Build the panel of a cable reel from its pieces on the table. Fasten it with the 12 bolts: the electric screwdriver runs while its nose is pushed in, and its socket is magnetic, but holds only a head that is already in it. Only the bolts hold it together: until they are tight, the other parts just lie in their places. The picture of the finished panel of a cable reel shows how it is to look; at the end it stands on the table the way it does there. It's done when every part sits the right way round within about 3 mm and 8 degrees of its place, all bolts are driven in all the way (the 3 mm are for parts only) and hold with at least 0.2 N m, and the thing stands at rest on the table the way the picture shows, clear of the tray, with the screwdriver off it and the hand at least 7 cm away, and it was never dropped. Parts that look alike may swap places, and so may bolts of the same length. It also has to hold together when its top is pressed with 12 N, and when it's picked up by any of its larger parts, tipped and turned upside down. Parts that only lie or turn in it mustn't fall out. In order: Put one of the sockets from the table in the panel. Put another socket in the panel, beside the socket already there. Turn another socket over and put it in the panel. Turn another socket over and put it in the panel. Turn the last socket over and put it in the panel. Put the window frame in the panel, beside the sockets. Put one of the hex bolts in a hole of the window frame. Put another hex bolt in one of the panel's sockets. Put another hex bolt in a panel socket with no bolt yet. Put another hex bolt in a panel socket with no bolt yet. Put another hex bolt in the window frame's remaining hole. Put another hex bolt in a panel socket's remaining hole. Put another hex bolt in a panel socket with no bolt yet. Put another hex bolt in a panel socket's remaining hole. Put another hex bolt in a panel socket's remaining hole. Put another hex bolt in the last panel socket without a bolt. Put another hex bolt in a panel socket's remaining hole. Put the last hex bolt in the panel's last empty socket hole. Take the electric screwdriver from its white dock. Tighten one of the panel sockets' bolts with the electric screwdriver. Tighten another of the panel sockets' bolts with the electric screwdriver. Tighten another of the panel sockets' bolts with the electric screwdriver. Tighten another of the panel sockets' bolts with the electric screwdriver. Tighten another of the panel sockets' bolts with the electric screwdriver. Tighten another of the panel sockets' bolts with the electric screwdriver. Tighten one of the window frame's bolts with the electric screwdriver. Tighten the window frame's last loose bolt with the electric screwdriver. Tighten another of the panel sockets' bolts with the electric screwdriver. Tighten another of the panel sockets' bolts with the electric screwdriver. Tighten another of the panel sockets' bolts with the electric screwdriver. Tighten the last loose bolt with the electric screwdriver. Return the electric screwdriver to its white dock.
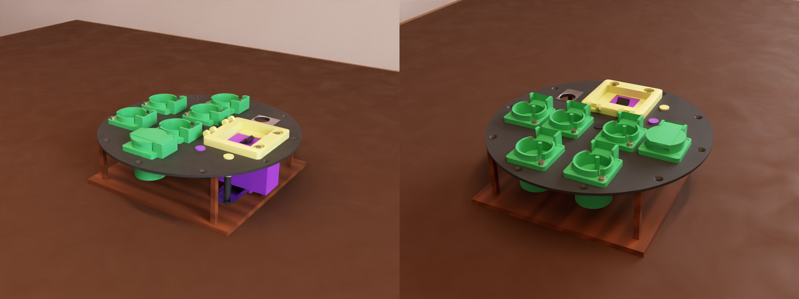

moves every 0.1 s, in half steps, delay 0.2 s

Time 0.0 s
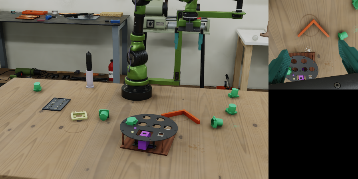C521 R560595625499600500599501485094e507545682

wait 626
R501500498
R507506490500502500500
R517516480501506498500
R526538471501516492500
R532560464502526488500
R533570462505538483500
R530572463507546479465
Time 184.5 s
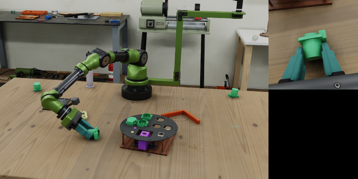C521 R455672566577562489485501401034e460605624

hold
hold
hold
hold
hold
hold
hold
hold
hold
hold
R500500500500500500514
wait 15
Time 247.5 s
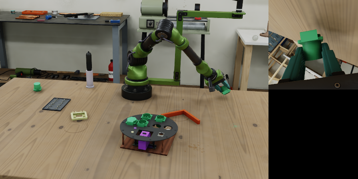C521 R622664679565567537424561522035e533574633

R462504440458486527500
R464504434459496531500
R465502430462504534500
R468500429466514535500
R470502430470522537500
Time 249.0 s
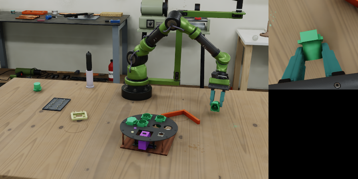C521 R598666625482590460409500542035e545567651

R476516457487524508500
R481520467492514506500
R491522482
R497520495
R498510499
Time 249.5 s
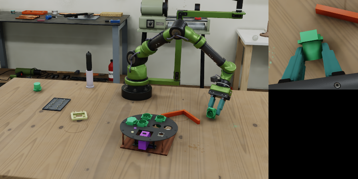C521 R592670613464581454422500563035e550576645

hold
R500500500
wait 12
R500500500500500500515
R500500500500500500513
hold
hold
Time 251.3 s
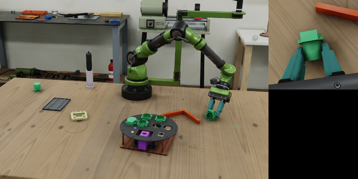C521 R592672613464581454422500562035e551578645

hold
hold
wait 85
R500492500
R500476500
R500464500501504498500
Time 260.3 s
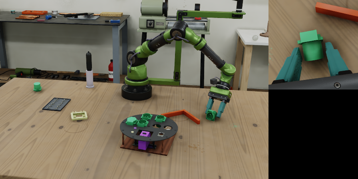C521 R592672613464581454422500562048e551578645

R502462501501512492500
R502468501502522482500
R500480500502532473500e467482485
R498486499503538470505
R500490500504542468500
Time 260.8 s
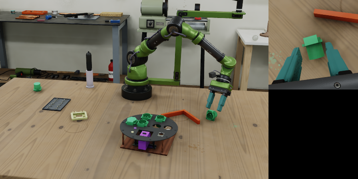C521 R592664613467585459430507571048e547573646

R502490501506544468500
R499492502507544471500
R500492500508544473500
R500492500510546476500
R501492498512546476500
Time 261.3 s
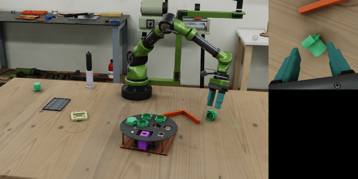C521 R592661613480594474467518593053e538569642

R501492498514546477500
R498492499513548479500
R498492499514548481500e467500483
R498492499516548482500
R499492496518548483500
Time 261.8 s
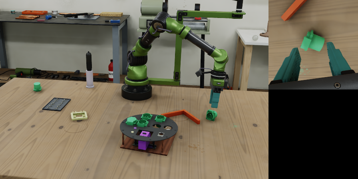C521 R592659613493599491514510599053e530567639

R499490496519546485500
R499492497521546488500
R499494497522548490500
R497494497523548493500
R497494497523546493500
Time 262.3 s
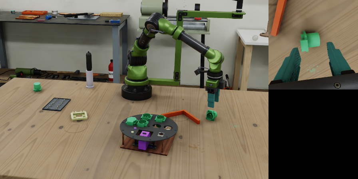C521 R591657612507599509556488582053e522567635

R497494497525546493500
R497496495527546496500
R496496492528546496500
R495498494530544499500
R495500494531544501500
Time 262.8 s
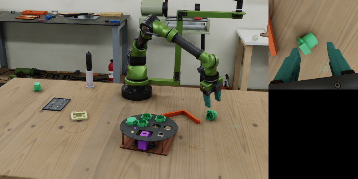C521 R591655611520594526584469545053e517569631

R495500494531542501500
R494502492533540502500e480522477
R495504494534540505500
R495504494536540507500
R497506497537538508500
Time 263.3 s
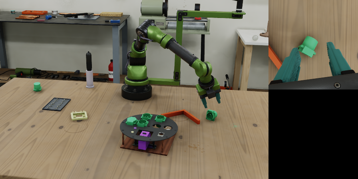C521 R589656609533584542593464498053e512574626

R497508495537536510500
R497508497537534510500
R499506497537534510500
R499508497534530511500
R499508497531522510500
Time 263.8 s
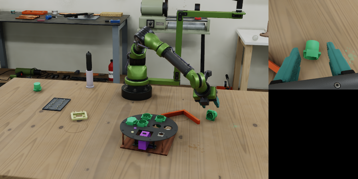C521 R588657609544570556588480456053e510580621

R498510499525518508500
R500512500517512505500
R500510500511506504500
hold
hold
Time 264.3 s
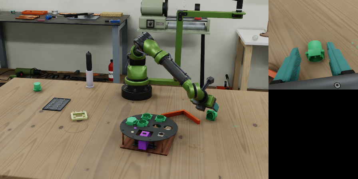C521 R588660608550560563579499439053e510586618

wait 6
R500500500500502500500
hold
hold
hold
hold
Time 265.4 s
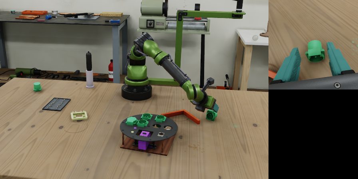C521 R588660608550560563578500438053e510586618

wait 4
R500508500
R500520500
R501526498
R501526498
R500524500
R500522500
R500520500
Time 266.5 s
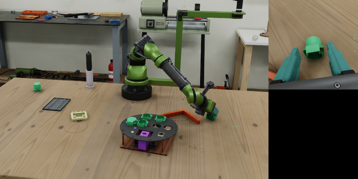C521 R588665608550559563578500438053e510589616

R500520500
R503518499
R501516498
R500512500
R500508500
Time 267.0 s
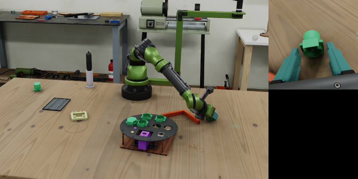C521 R588671608550559563578500438053e511593615

R500504500
hold
R500500500500500500460
R500500500500500500460
R500500500500500500460
hold
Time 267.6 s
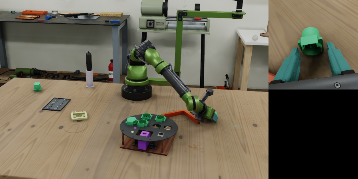C521 R588673608550559563578500438053e512594615

R500500500500500500460
R500500500500500500490
R500500500500500500490
R500500500500500500490
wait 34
R500496500
R499480497e493492502
R492464493503502505500
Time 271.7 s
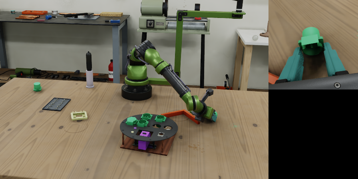C521 R588673608550559563578500438041e512594615

R472454483507510513500
R456452473512518521500
R448460471518526531500
R450470474520530536500
R452476474520532536500
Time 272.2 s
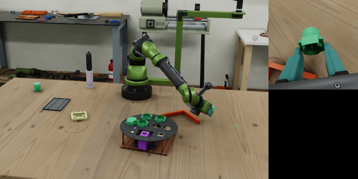C521 R581662604549561562571513431041e509588617

R453480475520534538500
R455480475520534538500
R455480475520534536500
R455484477520536536500
R457486478518536535500
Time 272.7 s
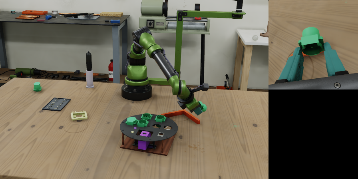C521 R569656597546567559536547419041e508580621

R459484478518536535500
R459482477518536535500
R461482477518538535500
R461482477517538533500
R461482477517538533500
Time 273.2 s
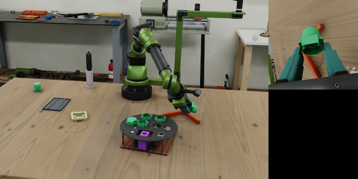C521 R557651590542572555488565425041e508576624

R461482477517538533500
R463482478515538532500
R464484476515540532500
R464484474515540532500
R466484475515540532500e497504497
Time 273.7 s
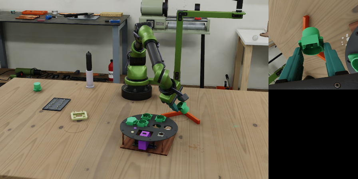C521 R546646584539576551444564448041e509574626

R466486475515542532500
R464488474514542530500
R465488472514542530500
R465490470514542530500
R464492468512544529500
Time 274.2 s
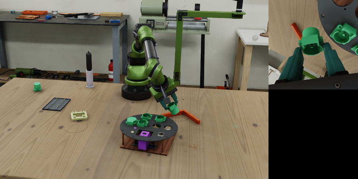C521 R537642577535581547413547484041e509575625

R461496465511542526500
R454500460509536524500
R453508462509530519500
R465522472505518512500
R478532485501508504500
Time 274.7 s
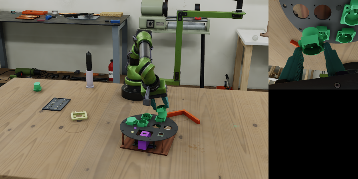C521 R526641567531585543406523523041e509581621

R490534493
R497528497500500500500
R500516500
hold
R502500501
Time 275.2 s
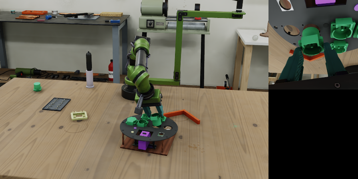C521 R521649564531585543406520529041e507588617

hold
hold
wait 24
R500502500
R500504500
R500506500
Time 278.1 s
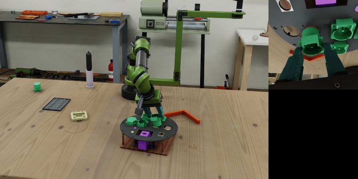C521 R522649564531585542406520529041e507588617

R498506499
R498506499
R498504499501500503500
R499502502502500507500
R502500501503500511500
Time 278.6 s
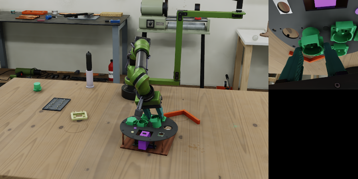C521 R521651564531585543406520529041e507589617

R502502501504500514500
R504504501505500516500
R504504501507500517500
R506506500506500514500
R504510499505500512500
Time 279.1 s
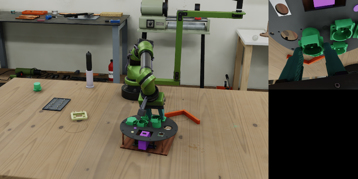C521 R522651564521587545405507530041e510591616

R503510499504500508500
R503510499503500505500
R500512500
R500512500
R500512500
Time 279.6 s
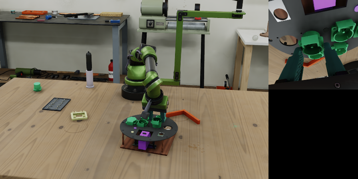C521 R523653564514587548405498530041e513597614

R500512500
R500512500
R500510500
R500508500
R500506500
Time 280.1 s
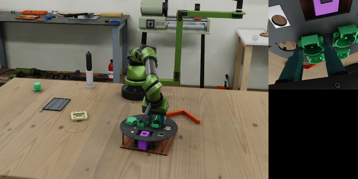C521 R523657564514587548405499530041e513597613

R500504500
R500504500
hold
hold
hold
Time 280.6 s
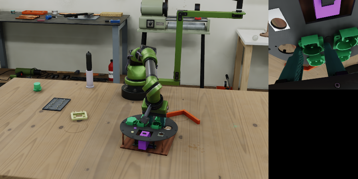C521 R523658564514587548405499530041e513598613

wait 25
R500500500500500500514
R500500500500500500507
hold
hold
hold
hold
R500500500
hold
hold
hold
hold
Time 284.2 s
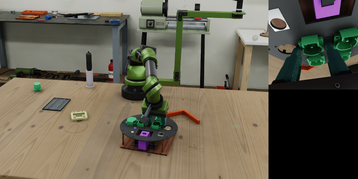C521 R523658564514587548405499530048e513598613

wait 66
R500498500
R500482500
R495466503
R470462514498498499500
R441468527498496499500
R418478539498492499500
R406488546496488501500
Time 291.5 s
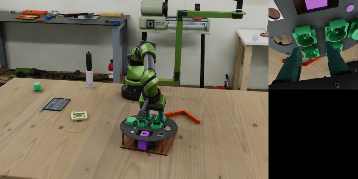C521 R519651566513587548404499529048e512593615

R401496546494482500500
R402502544494476500500e467450531
R406504546493472502500
R409504549493468502500
R408502553493464502500
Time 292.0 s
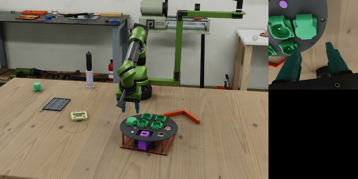C521 R493650578506589545401501513048e505576624

R407502555493464502500
R409504557493464502500
R410504558494464505500
R414504559496464505500
R416506561497464503500
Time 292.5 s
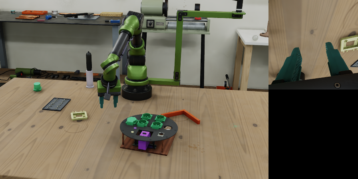C521 R468651593491592538402499480048e499564635

R418506566499464504500
R419502569498464506500
R419500569500464506500
R421502570502464507500
R423502570502464507500
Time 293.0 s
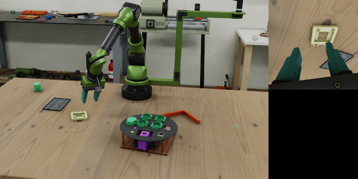C521 R446652611476592530415495448048e495556646

R423504570502464507500
R425504573504464508500
R426506575506466508500
R428504576505466510500
R427504578505464510500
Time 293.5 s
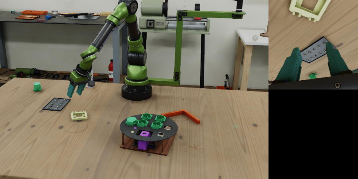C521 R425653630461589522438492422048e491551657

R428504576507466511500
R428504574509466511500
R428506574509466511500
R427506578509468511500
R427504580510468514500
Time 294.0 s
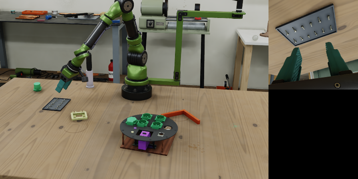C521 R405654651447584513467494406048e487550663

R427502580512468514500
R428500580512468514500e458530460
R428496582512470514500
R431496579512472514500e440542471
R433498579510476514500
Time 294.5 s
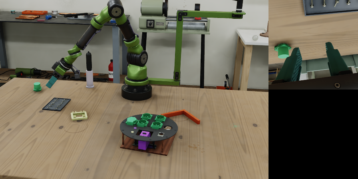C521 R386656673436577503497502400048e476555659

R433502578509482511500
R432506577508486509500e427542519
R440512565505490506500
R450516553503494503500
R463520537501498503500
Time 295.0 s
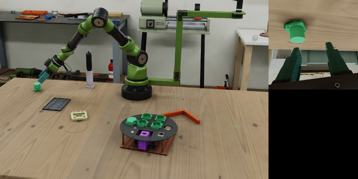C521 R368657694429571497516511402048e458566658

R478520524
R488514511
hold
hold
hold
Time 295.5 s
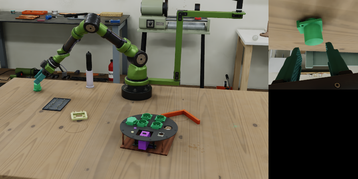C521 R361661701429570496517512402048e448573663

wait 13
R500508500
R500518500
R500524500
R500526500
R500522500
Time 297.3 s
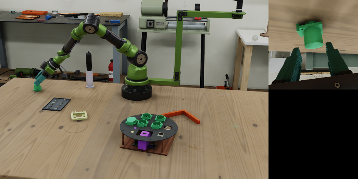C521 R361664701428570496517512402048e447574663

R501518498500498500500
R501512498
R500510500
hold
hold
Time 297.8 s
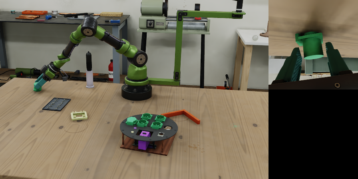C521 R361669701428570496518512402048e444577663

R500500500500500500460
R500500500500500500460
R500500500500500500460
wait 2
R500500500500500500463
hold
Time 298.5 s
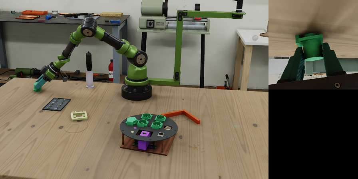C521 R361669701428570496518512402035e444578663

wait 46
R501494498e502500492
R503476497
R509464486502498501500
R523466459506496500500
R536474434515490500500
R541484418525484502500
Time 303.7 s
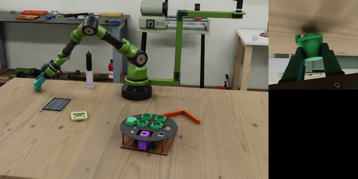C521 R362665700428570495518513402034e447575661

R541492417531478501500e561498421
R542498421537472501500
R541502425541470503500
R542504427542470501500
R541506429542470499500
